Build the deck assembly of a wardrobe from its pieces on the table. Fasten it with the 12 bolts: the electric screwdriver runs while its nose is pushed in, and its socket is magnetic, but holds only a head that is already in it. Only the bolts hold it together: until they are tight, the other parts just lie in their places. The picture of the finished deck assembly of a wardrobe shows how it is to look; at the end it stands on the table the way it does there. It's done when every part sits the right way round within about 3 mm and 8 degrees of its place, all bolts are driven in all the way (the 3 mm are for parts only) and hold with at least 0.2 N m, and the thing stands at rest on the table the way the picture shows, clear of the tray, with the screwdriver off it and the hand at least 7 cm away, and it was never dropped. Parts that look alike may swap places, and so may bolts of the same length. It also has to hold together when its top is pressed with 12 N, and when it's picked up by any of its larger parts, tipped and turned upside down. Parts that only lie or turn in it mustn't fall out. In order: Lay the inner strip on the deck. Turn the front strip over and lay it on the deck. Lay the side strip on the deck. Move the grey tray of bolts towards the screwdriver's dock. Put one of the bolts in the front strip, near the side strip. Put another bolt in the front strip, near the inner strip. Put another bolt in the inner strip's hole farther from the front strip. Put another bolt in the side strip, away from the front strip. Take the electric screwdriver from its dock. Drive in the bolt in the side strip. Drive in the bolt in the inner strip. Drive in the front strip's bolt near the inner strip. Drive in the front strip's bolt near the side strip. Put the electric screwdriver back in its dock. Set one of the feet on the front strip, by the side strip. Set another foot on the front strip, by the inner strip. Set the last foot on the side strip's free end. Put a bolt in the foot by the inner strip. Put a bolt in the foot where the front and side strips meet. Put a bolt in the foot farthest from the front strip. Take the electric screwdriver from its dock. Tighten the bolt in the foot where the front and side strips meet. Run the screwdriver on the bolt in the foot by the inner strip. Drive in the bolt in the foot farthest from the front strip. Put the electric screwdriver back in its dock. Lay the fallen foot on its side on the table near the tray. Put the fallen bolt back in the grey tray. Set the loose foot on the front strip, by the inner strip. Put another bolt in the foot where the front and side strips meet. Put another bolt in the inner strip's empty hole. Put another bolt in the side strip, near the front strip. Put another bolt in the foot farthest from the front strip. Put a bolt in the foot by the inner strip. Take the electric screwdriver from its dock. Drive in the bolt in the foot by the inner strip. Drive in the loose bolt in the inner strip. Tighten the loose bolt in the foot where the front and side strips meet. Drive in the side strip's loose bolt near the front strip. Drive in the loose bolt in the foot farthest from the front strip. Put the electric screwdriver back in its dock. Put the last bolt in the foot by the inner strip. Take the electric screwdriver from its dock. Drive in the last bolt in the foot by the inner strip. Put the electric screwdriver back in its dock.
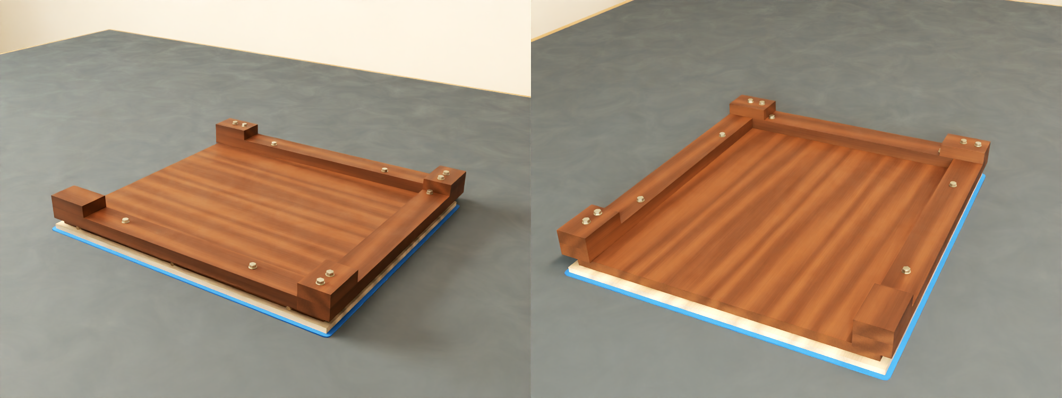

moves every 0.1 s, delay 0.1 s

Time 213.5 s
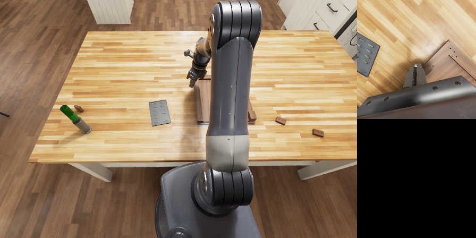C559 R521663405480598506554506584006e533549339

R529500535517523510500
R524501529515520508500
R516504520510514505500
R509506511506508502500
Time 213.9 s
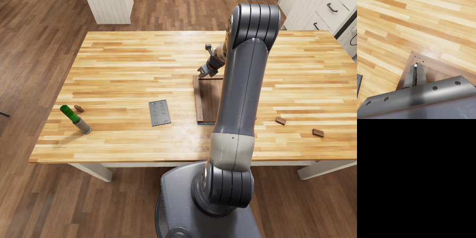C559 R534663421472588538580500560006e543551340

R504506505503504500500
R500505500
hold
hold
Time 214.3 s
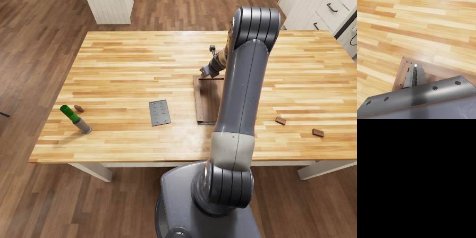C559 R537666424474585545585498553006e544553341

hold
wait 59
R500500499
R500501499
R500502499
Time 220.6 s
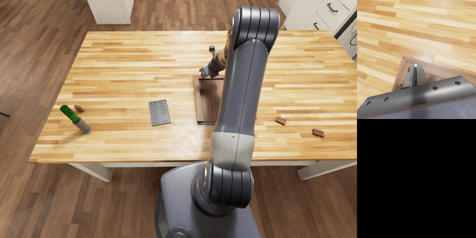C559 R536667424474585545584498554006e544554342

R499501499
R499500499
R500500499
R500501499
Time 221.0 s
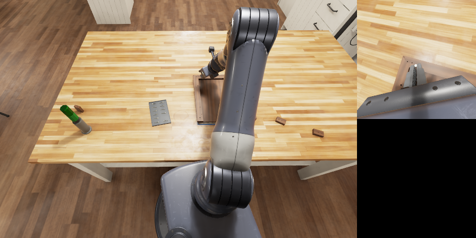C559 R536667424474585545584498554006e543554342

hold
R500501500
R500502500
hold
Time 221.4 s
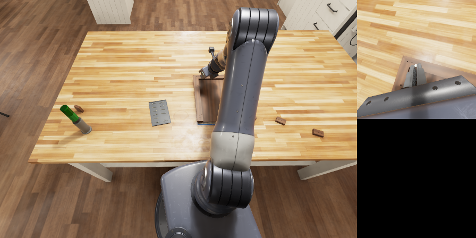C559 R536668424474585545584498554006e543554342

hold
hold
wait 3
R500501499
R500499499
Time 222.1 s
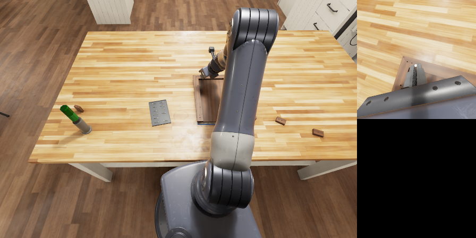C559 R536668424474585545584498554006e544554342

R500498499
hold
R499498499
R499500499
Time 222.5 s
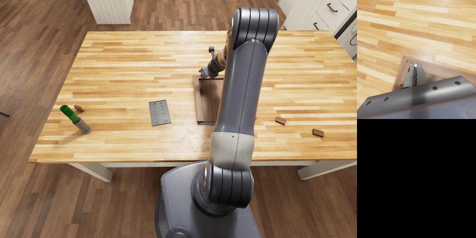C559 R536667424474586545584498554006e543554342

hold
R500501499
hold
hold
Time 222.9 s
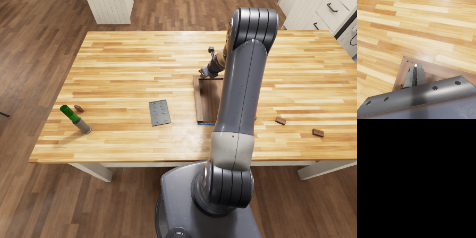C559 R536668424474585545584498554006e543554342

R500500499
R500500499500500501500
hold
hold
hold
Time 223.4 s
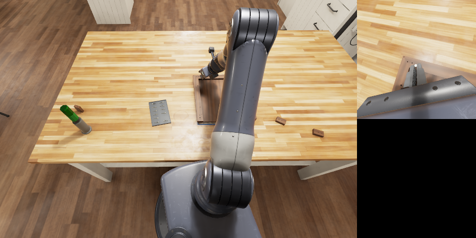C559 R536668424473585545584498553006e544554342

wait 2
R500500499
R500501499
R500502499
R500502499
hold
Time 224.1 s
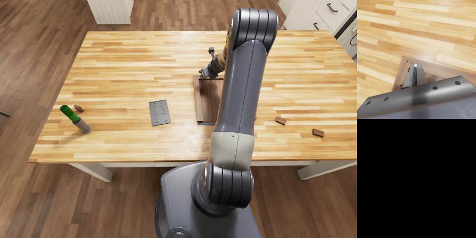C559 R536669424473585545584498553006e544555342

R500501499
hold
R500500500500500500514
R500499500500500500505
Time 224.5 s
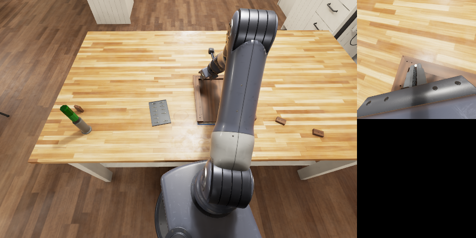C559 R536669424473585545584498554006e544555343

R500499499
hold
hold
hold
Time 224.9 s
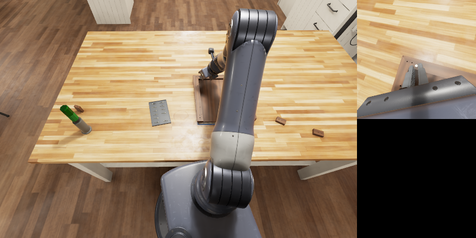C559 R536669424473585545584498554011e544555343

hold
hold
hold
hold
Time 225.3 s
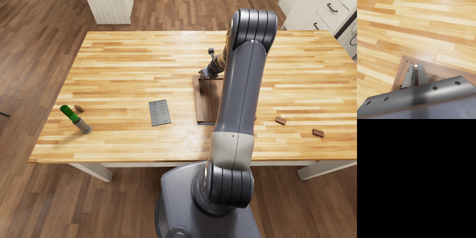C559 R536669424473585545584498554011e544555343

hold
hold
hold
hold
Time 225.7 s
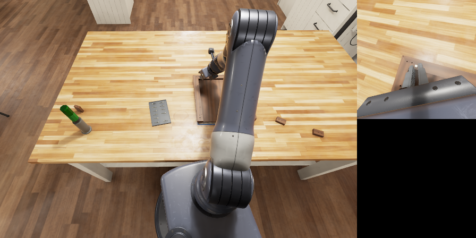C559 R536669424473585545584498554011e544555343

hold
hold
hold
hold
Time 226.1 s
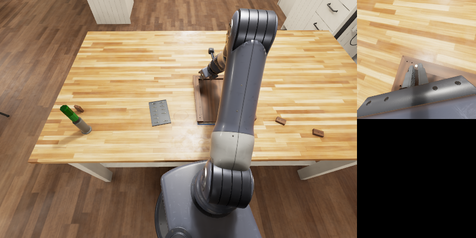C559 R536669424473585545584498554011e544555343

hold
hold
hold
hold
